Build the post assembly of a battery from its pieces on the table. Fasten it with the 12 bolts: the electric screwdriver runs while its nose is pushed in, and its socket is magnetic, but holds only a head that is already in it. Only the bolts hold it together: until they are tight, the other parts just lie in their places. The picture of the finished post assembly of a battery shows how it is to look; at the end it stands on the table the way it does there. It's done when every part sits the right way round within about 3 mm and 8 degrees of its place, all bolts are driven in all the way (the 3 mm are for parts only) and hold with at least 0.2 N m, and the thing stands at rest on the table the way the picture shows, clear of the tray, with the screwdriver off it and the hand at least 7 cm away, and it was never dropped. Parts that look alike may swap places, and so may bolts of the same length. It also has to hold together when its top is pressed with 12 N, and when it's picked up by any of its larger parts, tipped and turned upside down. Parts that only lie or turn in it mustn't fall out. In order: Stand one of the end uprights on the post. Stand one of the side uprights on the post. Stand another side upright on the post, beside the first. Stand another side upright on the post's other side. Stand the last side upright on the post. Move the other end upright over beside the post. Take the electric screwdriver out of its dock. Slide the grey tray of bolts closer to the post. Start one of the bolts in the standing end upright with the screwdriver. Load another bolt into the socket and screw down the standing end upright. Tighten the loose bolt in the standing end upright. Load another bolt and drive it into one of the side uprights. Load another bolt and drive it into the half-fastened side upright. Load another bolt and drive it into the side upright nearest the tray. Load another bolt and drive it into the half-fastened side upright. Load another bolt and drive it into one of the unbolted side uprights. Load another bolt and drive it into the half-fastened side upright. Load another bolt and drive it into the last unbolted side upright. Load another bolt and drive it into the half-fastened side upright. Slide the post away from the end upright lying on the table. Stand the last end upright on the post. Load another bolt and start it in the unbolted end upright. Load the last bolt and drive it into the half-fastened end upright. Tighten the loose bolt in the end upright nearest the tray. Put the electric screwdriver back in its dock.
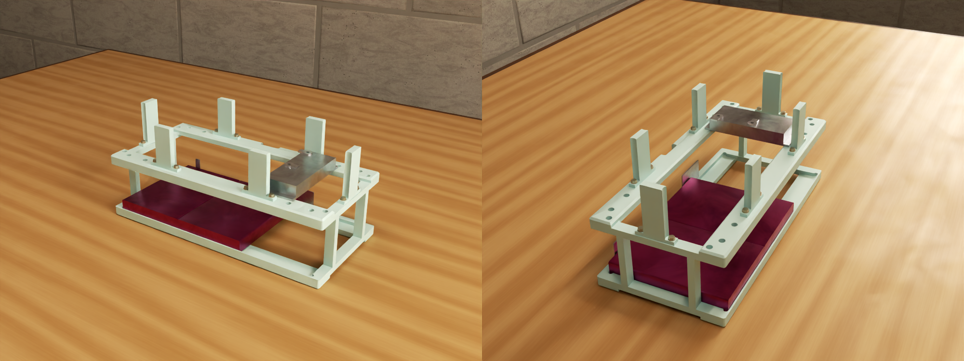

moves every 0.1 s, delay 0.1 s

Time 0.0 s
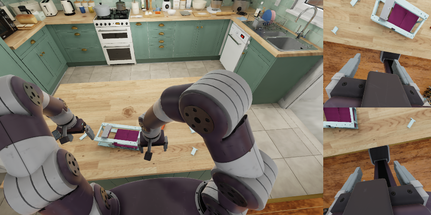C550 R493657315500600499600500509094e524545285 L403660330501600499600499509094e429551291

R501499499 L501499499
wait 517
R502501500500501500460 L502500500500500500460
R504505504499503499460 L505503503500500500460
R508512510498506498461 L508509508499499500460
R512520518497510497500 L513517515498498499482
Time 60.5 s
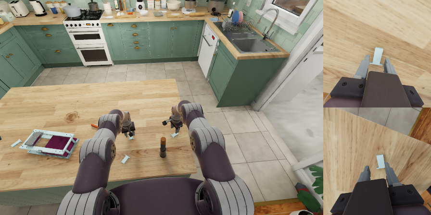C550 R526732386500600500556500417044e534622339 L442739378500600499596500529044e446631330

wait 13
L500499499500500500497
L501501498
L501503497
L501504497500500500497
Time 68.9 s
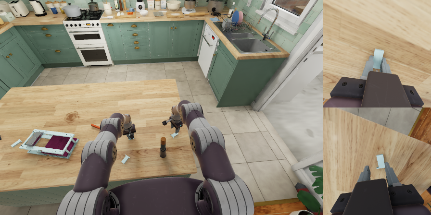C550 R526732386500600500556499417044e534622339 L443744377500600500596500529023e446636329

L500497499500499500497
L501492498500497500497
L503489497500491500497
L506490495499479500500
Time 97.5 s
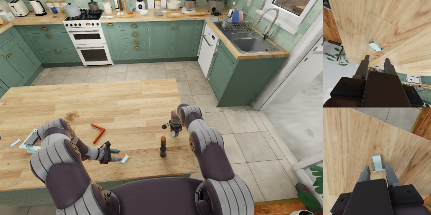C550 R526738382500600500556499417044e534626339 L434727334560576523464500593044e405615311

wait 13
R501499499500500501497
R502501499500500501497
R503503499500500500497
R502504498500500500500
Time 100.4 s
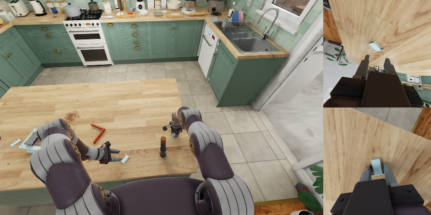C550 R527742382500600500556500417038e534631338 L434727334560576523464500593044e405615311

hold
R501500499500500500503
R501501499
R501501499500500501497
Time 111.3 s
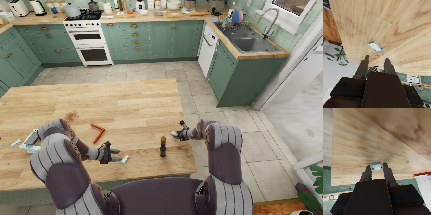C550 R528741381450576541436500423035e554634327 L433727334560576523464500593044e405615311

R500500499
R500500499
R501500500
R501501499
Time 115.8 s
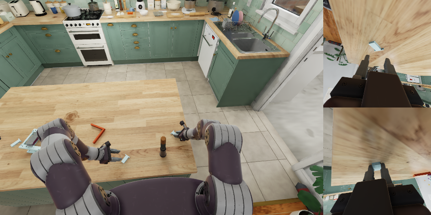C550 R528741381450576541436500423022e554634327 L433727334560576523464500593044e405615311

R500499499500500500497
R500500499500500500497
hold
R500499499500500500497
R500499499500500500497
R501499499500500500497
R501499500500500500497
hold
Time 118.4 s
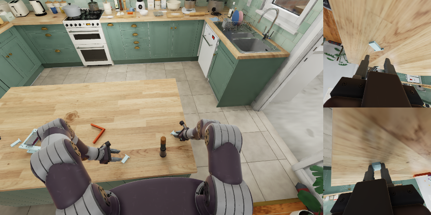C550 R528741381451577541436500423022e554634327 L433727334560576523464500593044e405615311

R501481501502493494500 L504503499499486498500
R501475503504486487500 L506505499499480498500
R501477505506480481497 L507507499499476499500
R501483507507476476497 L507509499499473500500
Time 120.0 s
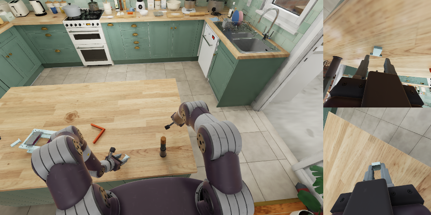C550 R531713397511582557576530442022e533606328 L438735333533576556414500551044e414622308

R504509475509475476497e497517482
R503511474509477481497
R501509479507483488497
R501506486505489494497 L501499500
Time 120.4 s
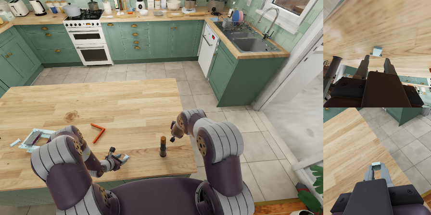C550 R533715388513569572597505477022e532611321 L438734334533576556414500551044e414622308

R501504492503494498500
hold
hold
hold
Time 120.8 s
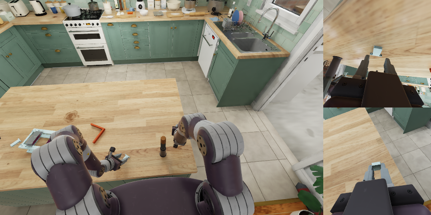C550 R533717384509564576599500488022e533614319 L438734334533576556414500551044e414622308

hold
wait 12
L501499499500500500497
L501500498
L501502497500500500497
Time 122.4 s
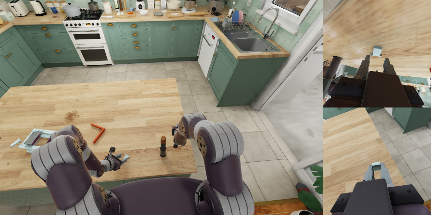C550 R533717384509564576599500488022e533614319 L438734334533576556414500551041e414622308

L500503496
L500503496
L501504497
L501504498
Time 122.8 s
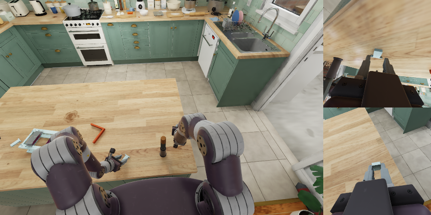C550 R533717384509564576599500488022e533614319 L438736332533576556414500551038e413624307

L501504499
L500504499500500500503
L500504499
L501503499500500500497
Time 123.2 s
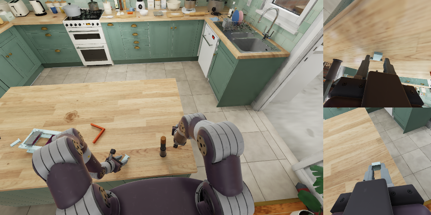C550 R533717384509564576599500488022e533614319 L438738332533576555414500551041e413626307

L501502499
L500502499500500500497
hold
L501501499
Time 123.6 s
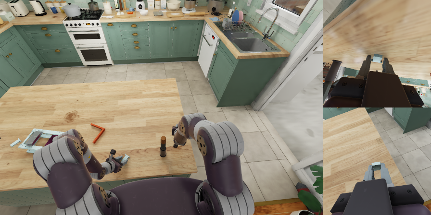C550 R533717384509564576599500488022e533614319 L438740332533576555414500551036e413627307

hold
hold
L500501500
hold
L501499499
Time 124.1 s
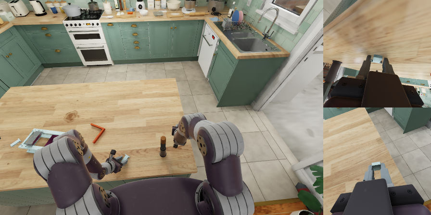C550 R533717384509564576599500488022e533614319 L438740332533576556414500551036e413628307

hold
L500499500
hold
hold
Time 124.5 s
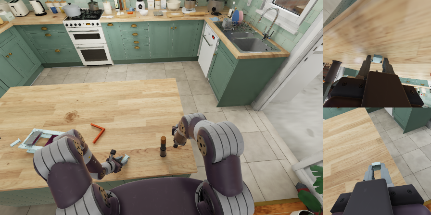C550 R533717384509564576599500488022e533614319 L438740332533576555414500551036e413628307

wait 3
L501499499500500500497
L501499499500500500497
L501499499500500500497
L500499499500500500497
L500499500500500500497
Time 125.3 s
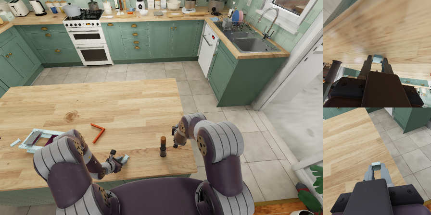C550 R533717384509564576599500488022e533614319 L439740332533576555414500551032e413628307

L500499500500500501497
L501499499501500501497
L501499499501500500497
L501500499500500500497
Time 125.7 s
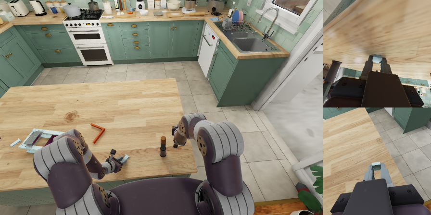C550 R533717384509564576599500488022e533614319 L438740332533576556414499551026e413627307

L501499499500500500497
L501499499500500500497
L500499499500500500497
L500499499500500500497
L501499499500500500497
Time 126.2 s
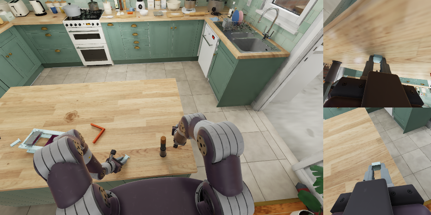C550 R533717384509564576599500488022e533614319 L438740332533576556414500551023e413628307

L501499500500500500497
L501499500500500500497
L500499499500500500497
L500499499500500500497
L501499499500500500497
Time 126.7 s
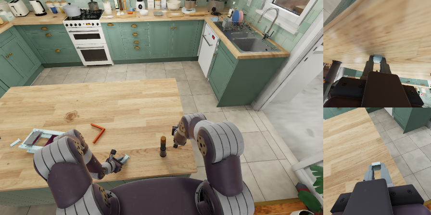C550 R533717384509564576599500488022e533614319 L438740332533576555414500551022e413627307

L501499499500500500497
L501499499500500500497
L500499499500500500497
L500499499500500500497
L501500500500500500497
L501500500500500500497
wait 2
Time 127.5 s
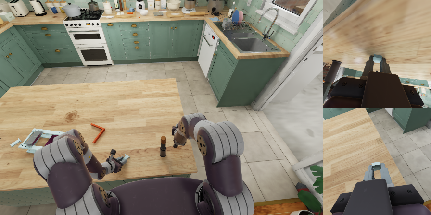C550 R533717384509564576599500488022e533614319 L438740332533576555414500551022e413628307

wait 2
R505498501 L501495499
R510496504499501500500 L501489500500501500497
R520493509498501501500 L504481503500507502497
R531490514498502502500 L508475507500515504497
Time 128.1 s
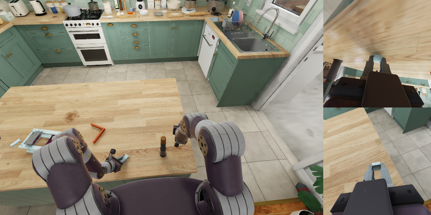C550 R536716386509565575599500487022e534613320 L439737332534577555415500553022e413625307

R539488518498502502500 L512477512499524507497
R542486521498502501500 L514484515499530510497
R543486522 L513488516499533512497
R543486523 L511488516500534514497
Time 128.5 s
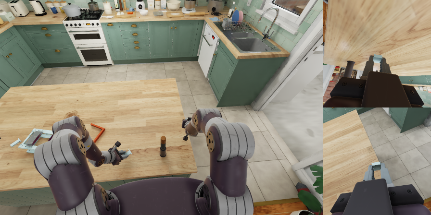C550 R552711395509568573599502485022e545610322 L444729338542582539441492580022e418614313

R543485523501500500497 L510489516500533516497
R542484523501499500497 L510489517501533517497
R540485521502499499497 L510489517502532518497
R537486519503499498497 L509488517503531519497
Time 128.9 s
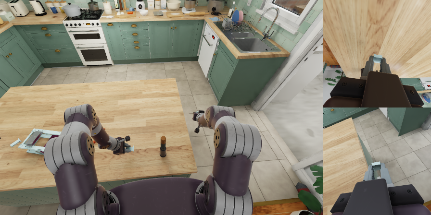C550 R570705405509567574599502486022e557608324 L448724345535592520490482598022e429604320

R528489514502499498497 L509488519505531520497
R517492509501499499497 L508488520506530520497
R508495504 L508488521507529520497
L508487522508529520497
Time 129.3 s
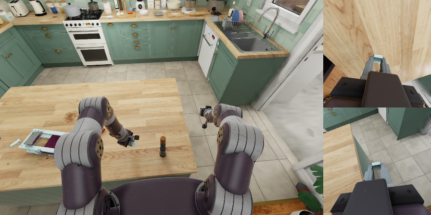C550 R580701411509565575599501488022e564609326 L451720354514598515540480589022e443597324

L509486523510528519497
R499498499 L510486524511527519497
L510485524512527518497
L511484526514527516497
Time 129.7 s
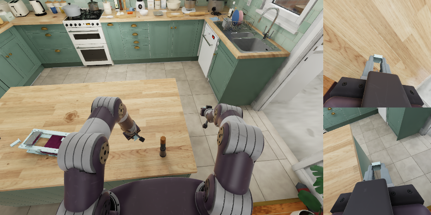C550 R581701411509565576599501488022e564609326 L455714364494596529578487561022e456595322

L512483527515526514497
L514482528516525512497
L515482528517524510497
L516482528518523507497e497522471
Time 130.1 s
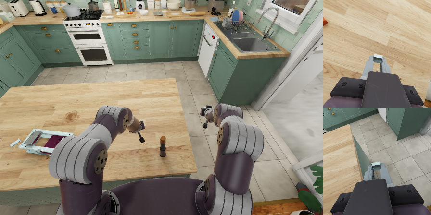C550 R581701411509565575599501488022e564609326 L461707377491585553597496523022e461597313

L515483526518521504497e493524473
L513484523516518502497e493520484
L510487517512513500500e495511495
Re501499503 L507492510508509500500
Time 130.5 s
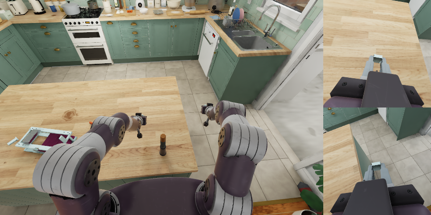C550 R581695411509565576599501488022e564603325 L467693388504569572600501494022e460599304

L503496505505505500500
hold
hold
hold
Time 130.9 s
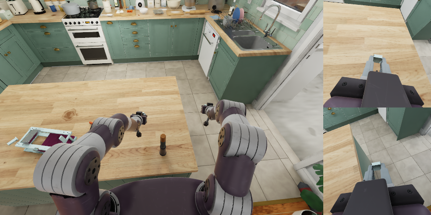C550 R581695411509565575599501488022e564603325 L469693390509564576599501488022e459600304

hold
L500499499 B500501500
B500506500
B500512500
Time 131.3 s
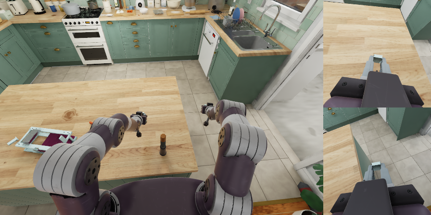C550 R580695411509565575599501488022e564603325 L469692390509565576599501488022e458600304

L497499498500500499500 B500518500
R497498499501500499500 B500525500
R498498499 B500531500
B500536500
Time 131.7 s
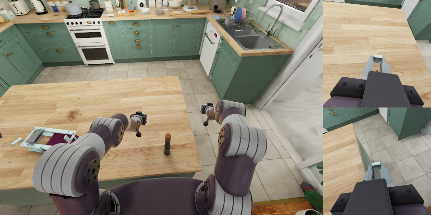C550 R580695411509565576599501488022e565603326 L468692390509565576599501488022e459600304

B500542500
B500547499
B500551499
B500556500
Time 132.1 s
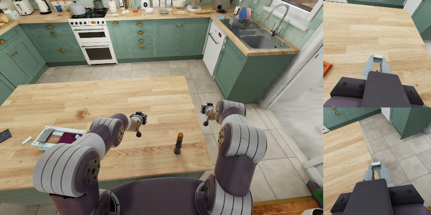C550 R580695411509564576599501488022e566603326 L468692390509565576599501488022e460600304

B500560500
B500564499
B500566499
B500569500
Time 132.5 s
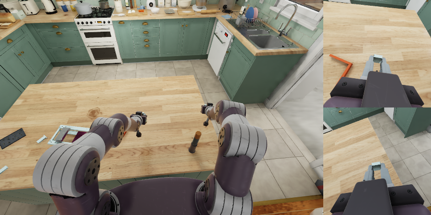C550 R580695411509564576599501488022e567603326 L469692390509565576599501488022e462600304

B500571500
B500573500
B501573500
B501573499
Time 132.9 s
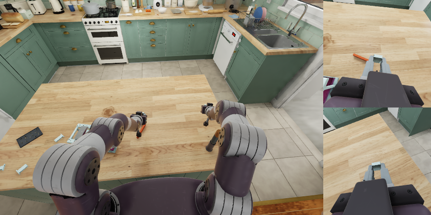C550 R581695411509564576599500488022e564603326 L469692390509565576599501488022e459600304

B500574499
B500572500
B500571500
B500569499
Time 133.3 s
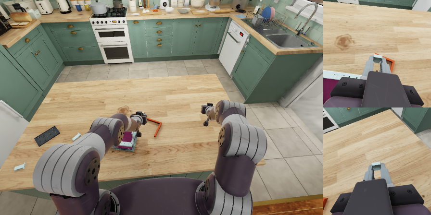C550 R581695411509564576599500488022e564603325 L469692390509565576599500488022e459600304

B500567499
B500563500
B500559500
B500555500
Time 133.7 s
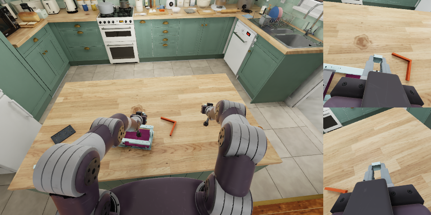C550 R581695411509564576599500488022e568603326 L469692390509565576599500488022e462600304

L501499499 B500551500
B500547499
B500542499
B500536500
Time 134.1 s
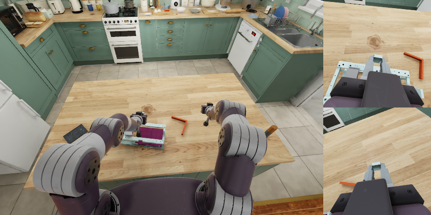C550 R581695411509564576599500488022e567603326 L469692390509565576599500488022e461600304

B500530500
B500524500
B500518500
B500511500
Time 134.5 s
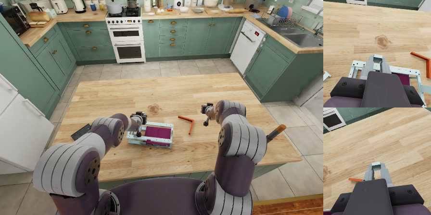C550 R581695411509564576599500488022e566603325 L469693390509565576599500488022e460600304

B500505500
hold
hold
hold
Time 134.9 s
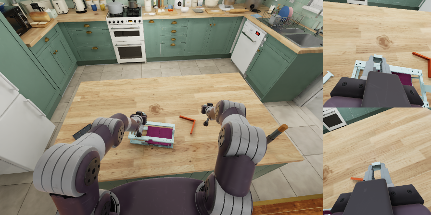C550 R581695411509564576599500488022e564603325 L469692390509565576599501488022e459600304

hold
hold
hold
hold
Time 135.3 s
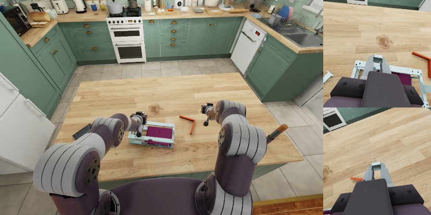C550 R581695411509564576599500488022e564603325 L469692390509565576599501488022e459600304

hold
hold
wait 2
L499504498
L499511497e501506508
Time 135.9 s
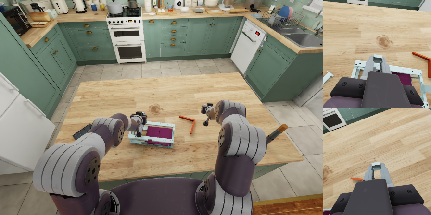C550 R581695411509564576599501488022e564603325 L469693390509565576599501488022e459600304

L499515497
L500515497
L500511497500499500500
L500504498
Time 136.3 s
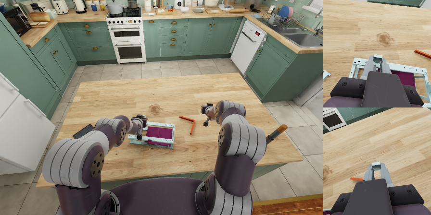C550 R581696411509564576599500488022e564604325 L469700389509565576599501488022e459605306

hold
hold
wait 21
L499500499
L499502499
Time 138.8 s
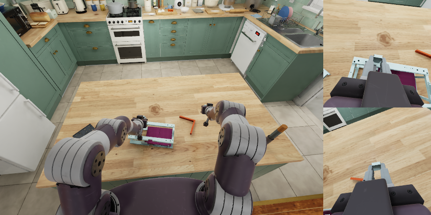C550 R581696411509564576599501488022e564604325 L469701389508565576599501489022e459606306

L500503499
L500503499501500499500
L499504499
L499505499501501500500
